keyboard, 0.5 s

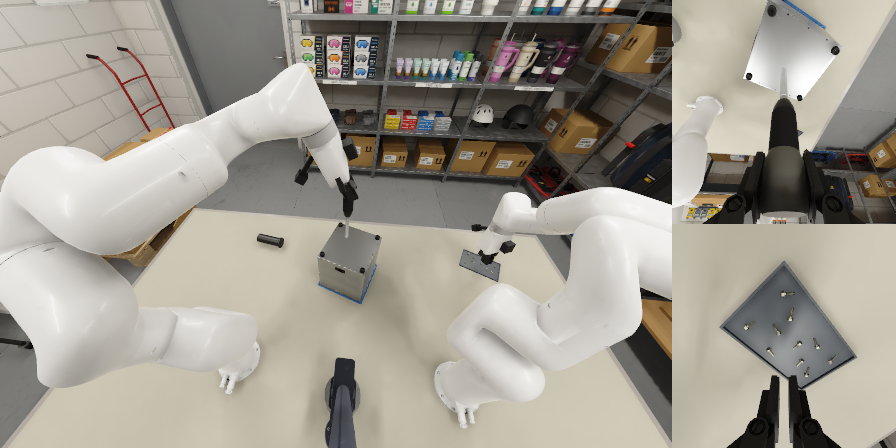R 594 729 502, 9 99 -14, 96 -4 28, 8. L 33 356 460, 42 91 2, -3 0 100, 34. Camera 1568, 0 73 68, 100 0 0

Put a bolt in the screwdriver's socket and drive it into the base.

R> d10 f25 w4 i5 e28 j2 L> x14
